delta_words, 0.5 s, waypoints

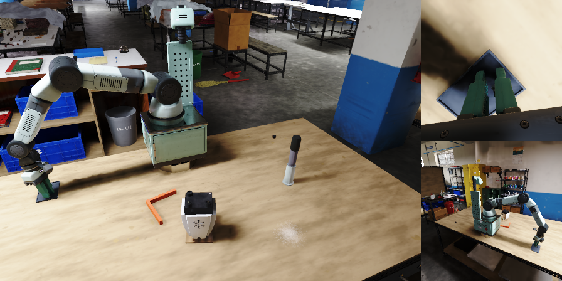R -654 776 866, 17 98 -3, -21 0 -98, 15. Camera 797, 1 52 86, 100 -1 0

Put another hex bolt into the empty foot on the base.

R down 3
